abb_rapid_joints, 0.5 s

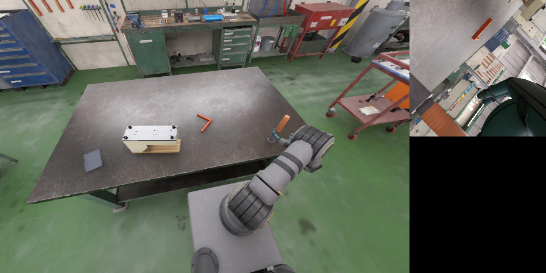R joints 60 61 -16 92 106 93 121, 398 -393 922, 89 -46 -6, 46 89 -2, 81, tips 13 -10 103, 18 88 105, 4 90 105. Torso joints 580. Base. Camera 11 143 1543, 58 -12 -80, -20 -98 0
MoveAbsJ [60.0,61.1,-16.0,91.9,105.7,93.1,121.5], vmax, fine, tool0;
g_MoveTo 80.6;
Set_thumb [13.0,-10.4,103.2];
Set_index [17.8,88.2,104.6];
Set_middle [3.7,89.8,105.4];
Set_torso [579.5];
Set_base [0.0,0.0,0.0];

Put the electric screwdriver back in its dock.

Stop;
